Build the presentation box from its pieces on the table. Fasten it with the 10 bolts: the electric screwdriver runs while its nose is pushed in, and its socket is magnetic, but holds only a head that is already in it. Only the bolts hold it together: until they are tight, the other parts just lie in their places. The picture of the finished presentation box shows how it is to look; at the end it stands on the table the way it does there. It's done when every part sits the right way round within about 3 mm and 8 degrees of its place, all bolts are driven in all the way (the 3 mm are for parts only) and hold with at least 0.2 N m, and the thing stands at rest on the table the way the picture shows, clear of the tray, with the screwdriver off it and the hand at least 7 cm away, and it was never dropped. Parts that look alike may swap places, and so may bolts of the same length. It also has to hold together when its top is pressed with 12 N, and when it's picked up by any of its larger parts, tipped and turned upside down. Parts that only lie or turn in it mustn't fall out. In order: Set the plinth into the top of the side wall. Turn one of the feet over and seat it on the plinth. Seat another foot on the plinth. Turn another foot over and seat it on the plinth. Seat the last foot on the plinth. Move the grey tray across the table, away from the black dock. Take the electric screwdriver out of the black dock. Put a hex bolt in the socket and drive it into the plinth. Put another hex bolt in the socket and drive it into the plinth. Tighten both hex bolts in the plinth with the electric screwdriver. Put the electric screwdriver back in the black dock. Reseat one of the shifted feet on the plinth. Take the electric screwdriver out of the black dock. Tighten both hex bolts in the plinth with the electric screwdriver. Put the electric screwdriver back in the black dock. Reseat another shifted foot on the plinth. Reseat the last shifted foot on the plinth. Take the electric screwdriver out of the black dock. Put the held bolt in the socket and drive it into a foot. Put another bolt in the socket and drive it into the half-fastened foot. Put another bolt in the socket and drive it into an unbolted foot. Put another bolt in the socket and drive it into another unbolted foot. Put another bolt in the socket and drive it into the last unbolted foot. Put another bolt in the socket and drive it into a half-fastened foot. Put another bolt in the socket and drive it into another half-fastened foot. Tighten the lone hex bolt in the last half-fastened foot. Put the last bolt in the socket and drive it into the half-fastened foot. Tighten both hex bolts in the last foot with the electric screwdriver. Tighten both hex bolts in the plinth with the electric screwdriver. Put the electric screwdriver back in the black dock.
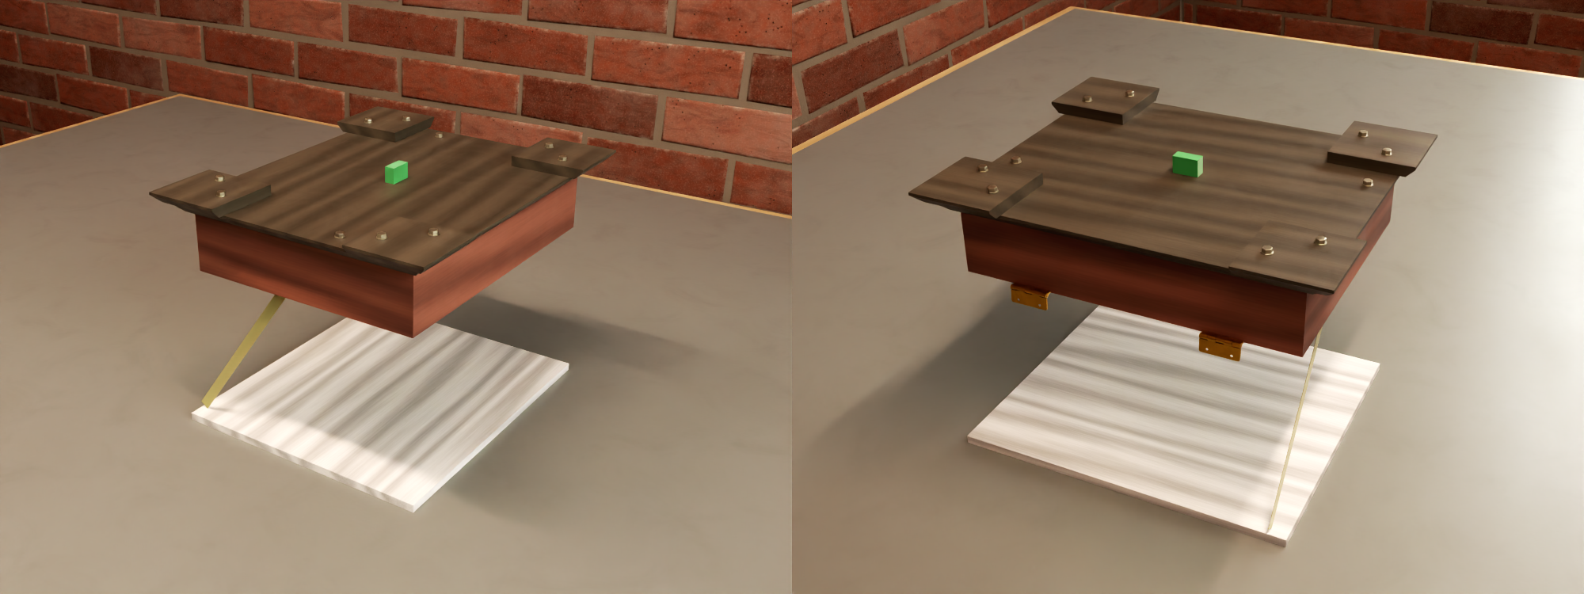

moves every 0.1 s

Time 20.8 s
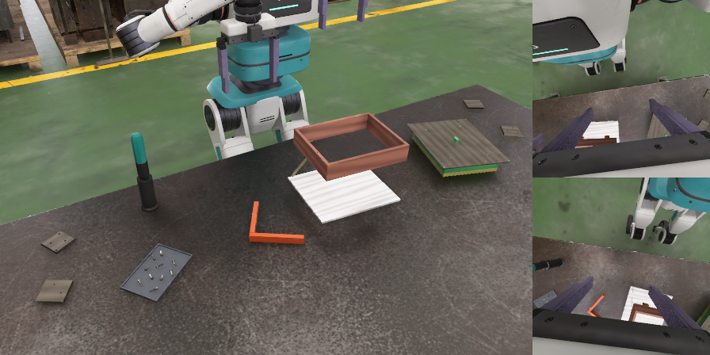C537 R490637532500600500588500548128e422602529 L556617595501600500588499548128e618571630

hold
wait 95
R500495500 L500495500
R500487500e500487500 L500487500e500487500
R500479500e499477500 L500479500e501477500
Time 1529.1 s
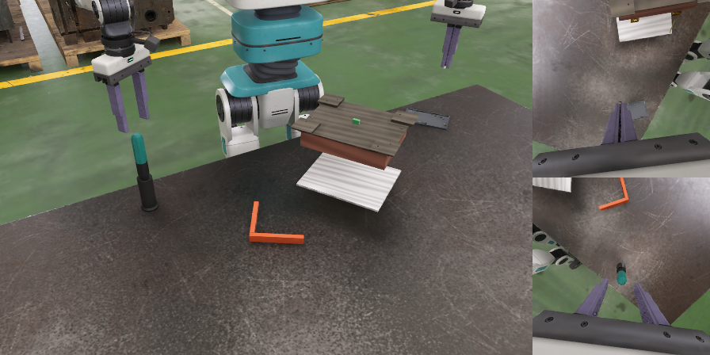C537 R422640487500600500452500412060e389581554 L631640572501600501413500549002e643593642

R500516500
R500522500500501500500e499500501
R501527500500504500500
R501529500499508500500
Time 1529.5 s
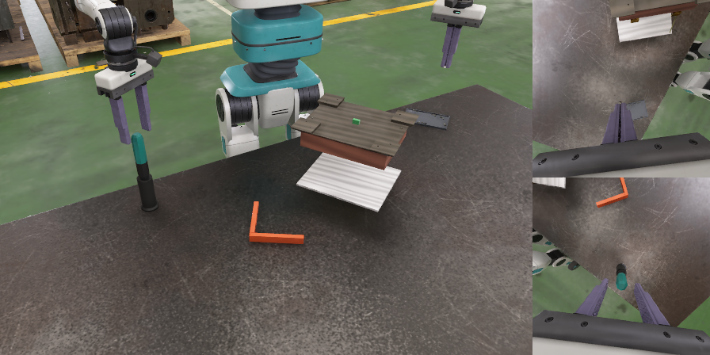C537 R423650487500600500449500414060e389582554 L631640572501600501413500549002e643592642

R501532501500514500500
R500532500500518499500
R500531499499519500500
R500528499499519500500
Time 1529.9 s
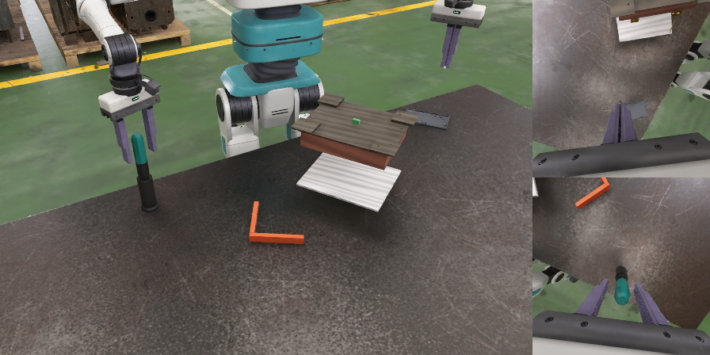C537 R423664487500600500430500429060e389584554 L631640572501600501413500549002e643593642

R501523499500515500500
R500517500500509500500
R500510500500504500500
R500504500499502500460
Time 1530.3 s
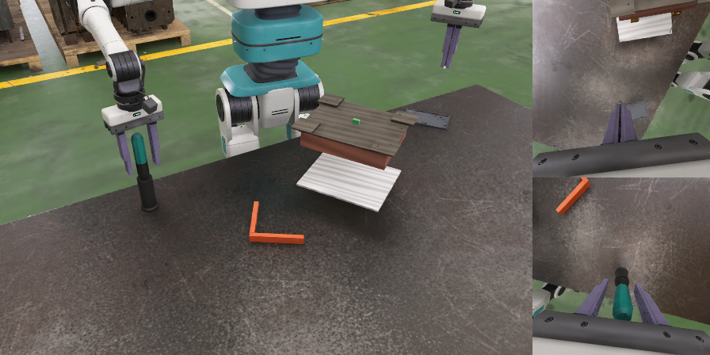C537 R423672487500600500419500441060e390586552 L631640572501600501413500549002e643593642

R500501500499500500460
R499500500500500500460
R500500500500500500460
R501500500500500500471
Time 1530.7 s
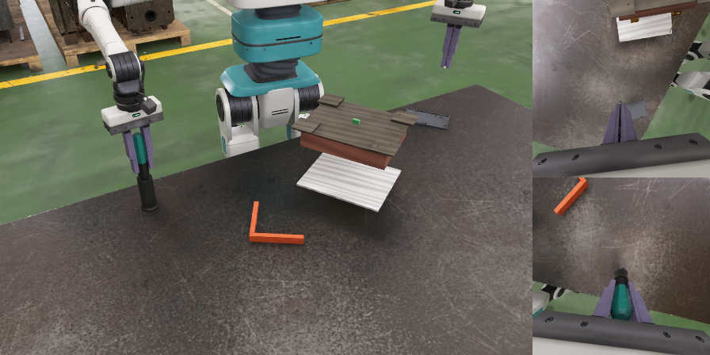C537 R422672487500600500419499442027e390586553 L631640572501600501413500549002e643592642

hold
hold
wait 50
R501499500
R501494500
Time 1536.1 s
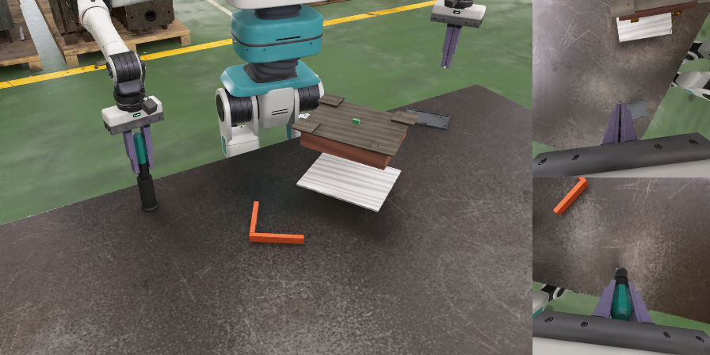C537 R422672487499600500419499442027e390586552 L631640572501600501413500549002e643593642

R501487500
R501475500
R501463501
R500455501
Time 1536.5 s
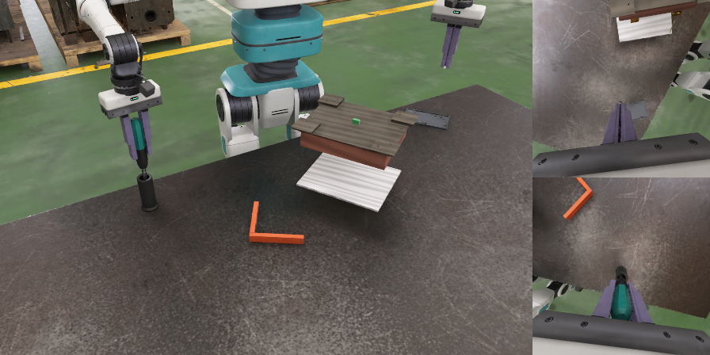C537 R423659487500600499419500442027e389584554 L631640572501600501413500549002e643593642

R500453501
R500456501
R499462500
R499473500
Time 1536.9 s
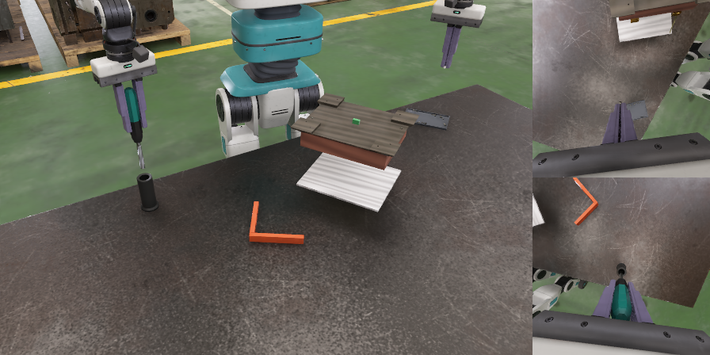C537 R423641488500600499419500442027e389582555 L631640572501600501413500549002e643593642

R501480500e502493498
R501480499
R500475499
R501466499
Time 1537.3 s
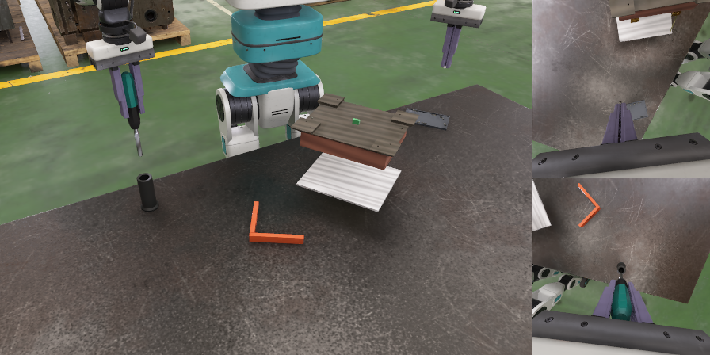C537 R423631487500600500419500442027e389579554 L631640572501600501413500549002e643593642

R501458498
R500458498
R499464499
R499474500
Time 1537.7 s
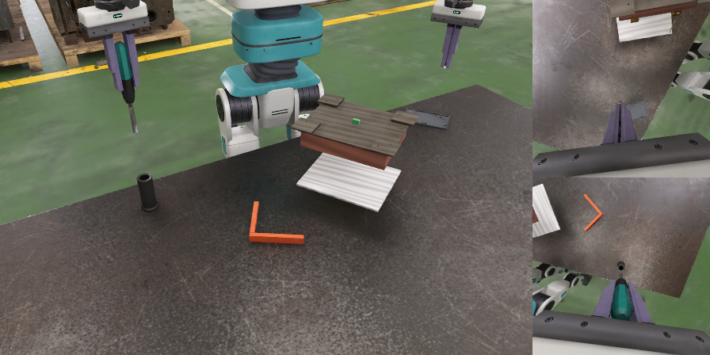C537 R423615487500600500419500442027e392575551 L631640572501600501413500549002e643593642

R499483500
R500492500
hold
hold
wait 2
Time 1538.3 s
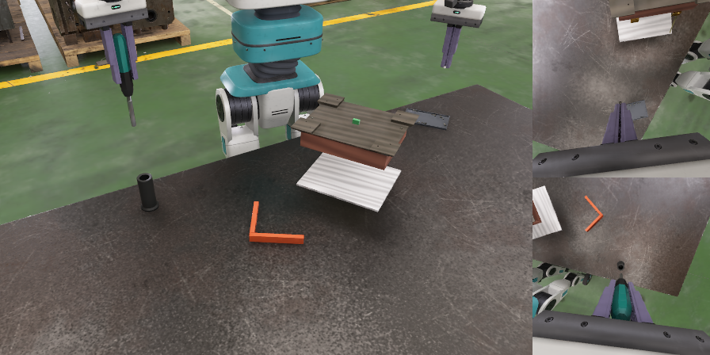C537 R423612487500600500419500442027e393574550 L631640572501600501413500549002e643593642

R501497500 L500497501 B500500502
R505496497500499500500 L502497504500499500500 B500500512
R514497493500497500500 L506499512500497500500 B500500527
R525499488500495500500 L510501521500495501500 B500500542
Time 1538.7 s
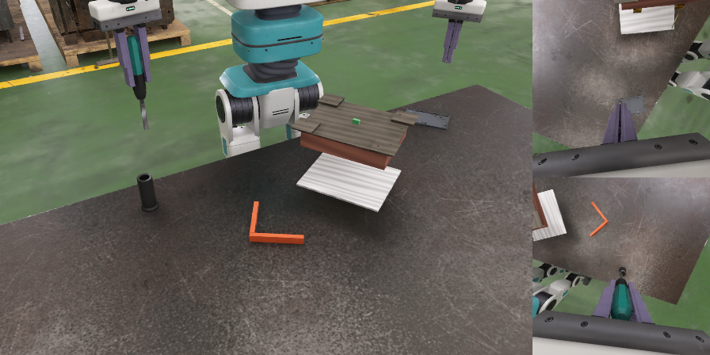C537 R435611480500600500424500435027e398573544 L635639583501600501409500541002e642592650

R531499486500494500500e519490484 L511501527500494501500 B500500554
R531499489500494500500 L508501527500495500500 B500500563
R526498493499495500500 L505500522500496500500 B500500568
R518499496499497500500 L503500516500497500500 B500500569
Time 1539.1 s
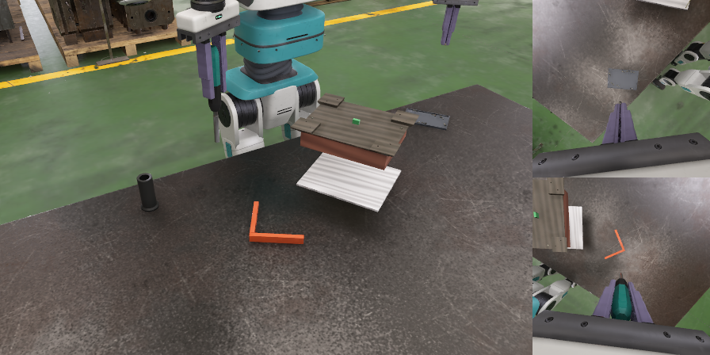C537 R479611467500600500445500416027e426569520 L644639620500600501401500515002e632587688

R510499498 L501500509500498500500 B500500567
R500499500 L499500501 B500500561
R491499500500501500500 L499500493501501500500 B500500551
R481499500500503500500 L501499485501503500500 B500500538
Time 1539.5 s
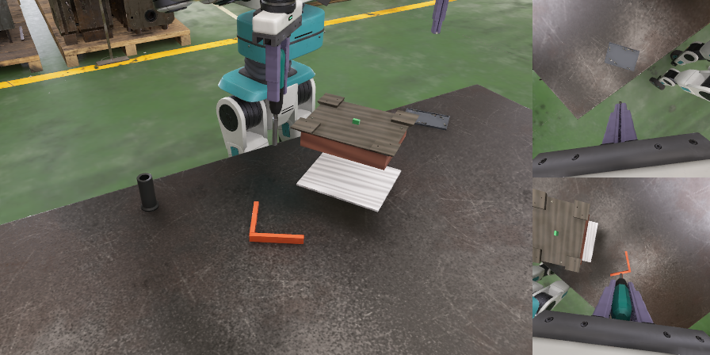C537 R507611465500600500460500408027e449569507 L644639644500600502400500498002e619586711

R473499500500505500500 L502499477500505500500 B500500523
R467499500500506499500 L501500472500506500500 B500500509
R466500500500506499500 L501500472500506499500
R472500501501504500500 L501500477500505499500
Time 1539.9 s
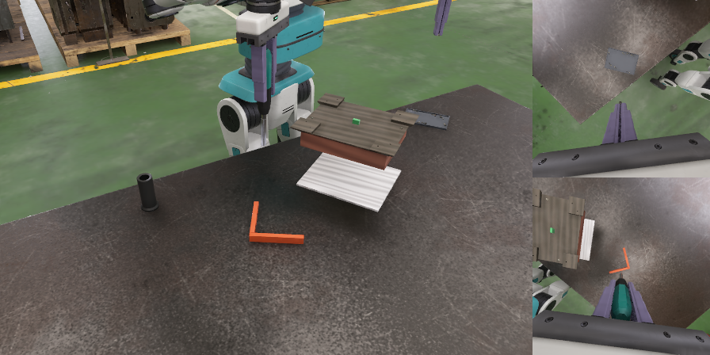C537 R498611465501600500454500411027e444572508 L644639636501600501400500504002e622591706

R484499502501502501500 L501500487
R495498501500501501500 L500500495
R498501500 L500503499
hold
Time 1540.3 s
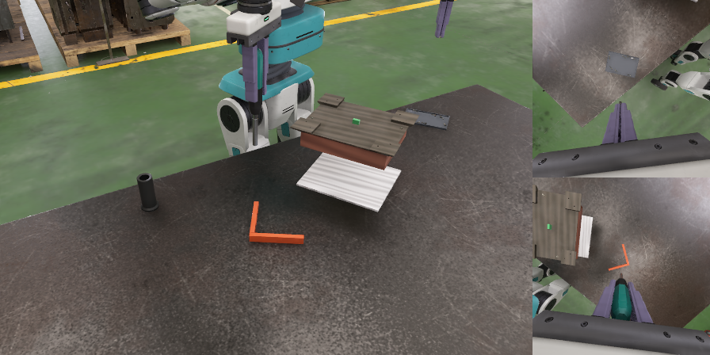C537 R495612465500600500453500412027e441573509 L644640634501600501400501505002e624593702

hold
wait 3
L500500500
hold
R504498501
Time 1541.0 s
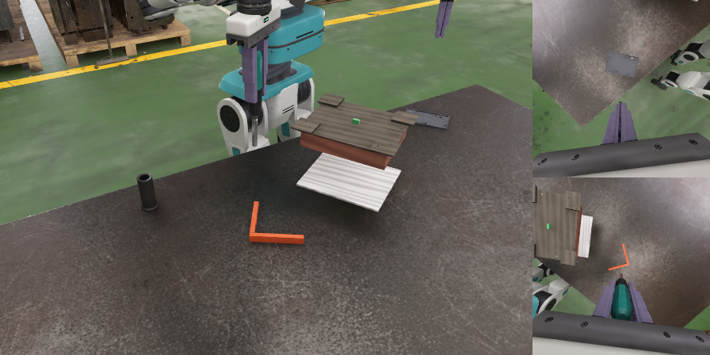C537 R495612465500600500453500412027e441573509 L644640634501600501400501505002e624593702

R510497503500501500500
R521497505500503500500
R531497508500503500500
R540498512500504500500
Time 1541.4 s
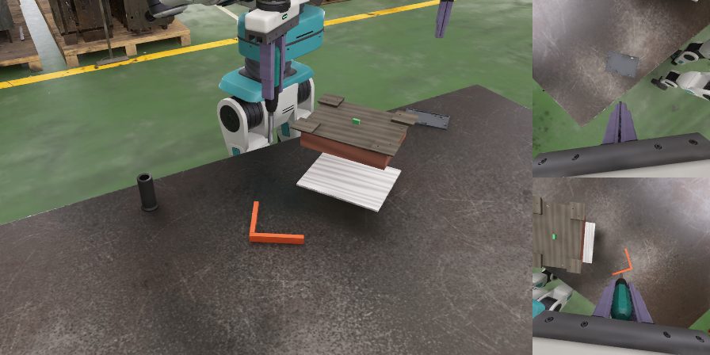C537 R505611468500600500450500413027e446572507 L644640634501600501400501505002e624593702

R547499515500505500500
R549499516500505500500
R549499517500505499500
R549499517499505499500
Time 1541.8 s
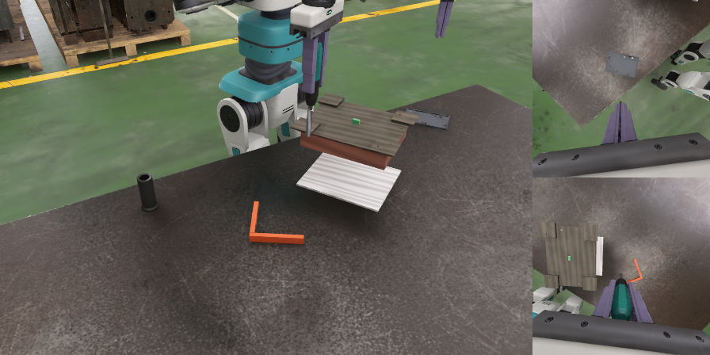C537 R527611475500600500443500418027e461569504 L644640634501600501400501505002e624593702

R548499515499505500500e537490499
R548499514500505500500
R548498515500505499500
R548498514500505499500
